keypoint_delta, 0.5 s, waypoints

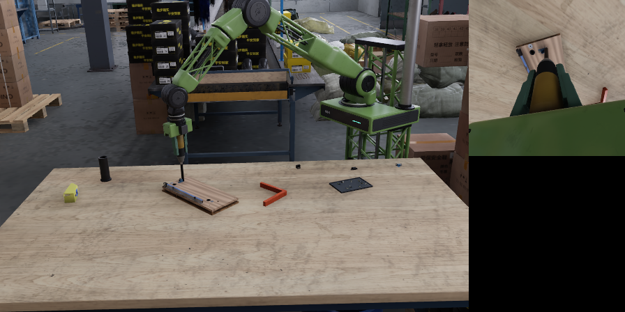R -243 697 1821, 3 100 -2, 72 -1 69, 34. Base. Camera 845, -1 37 93, 100 3 0

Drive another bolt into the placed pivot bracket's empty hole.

R499499499507500508492500493 B500500500
